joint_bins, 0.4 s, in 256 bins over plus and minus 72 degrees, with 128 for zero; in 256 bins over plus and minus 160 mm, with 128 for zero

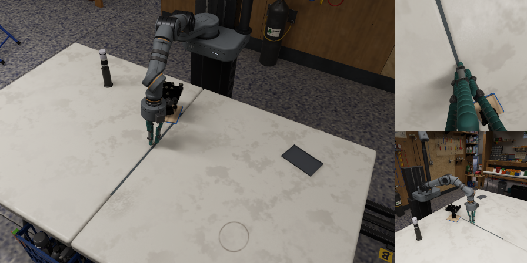R joints 20 -36 61 62 -19 59 -24, 706 71 26, 12 -1 -99, 42 -91 6, 18. Torso joints 691. Base. Camera 1547 648 1098, -65 -29 -71, -44 90 4

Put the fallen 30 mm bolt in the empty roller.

128 128 130 128 129 126 129 35 128 128 128 128
